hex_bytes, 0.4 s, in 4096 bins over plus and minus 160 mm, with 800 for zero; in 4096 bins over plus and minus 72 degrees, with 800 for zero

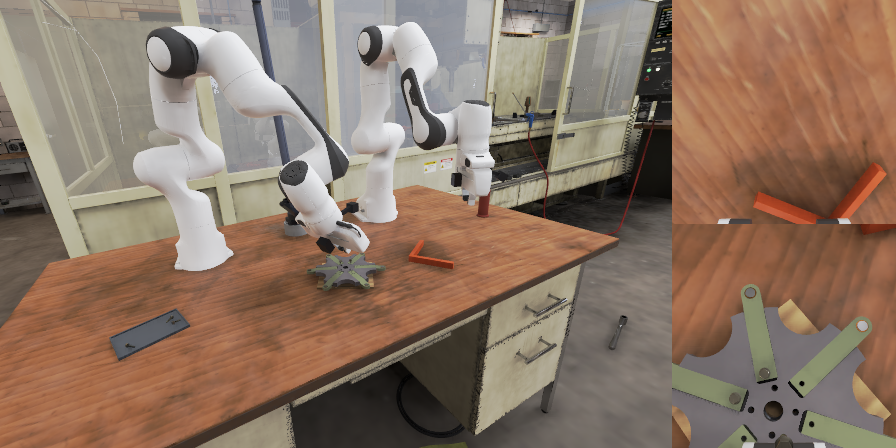R -3 373 806, 35 85 39, 73 1 -68, 8. L 394 302 957, 0 100 0, -3 0 -100, 30. Camera 473, -2 35 94, 100 6 0

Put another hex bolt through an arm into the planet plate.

84588F97D80781D7EAFED8008008008008008009E8
